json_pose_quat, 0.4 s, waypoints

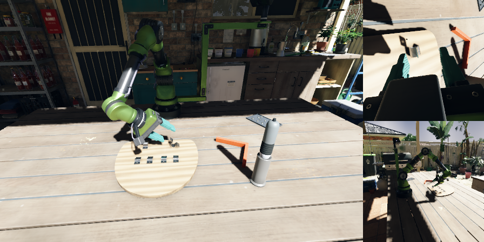R 354 4 80, -34 66 -66, 1 71 70, 55. Camera 906 29 422, -88 5 -47, 7 100 -2
{"arm": {"position": [0.354, 0.004, 0.080], "rotation": [0.164, 0.061, -0.910, -0.376], "gripper": 0.055}}

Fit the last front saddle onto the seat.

{"arm": {"position": [0.356, 0.013, 0.052], "rotation": [0.164, 0.061, -0.910, -0.377], "gripper": 0.047}}
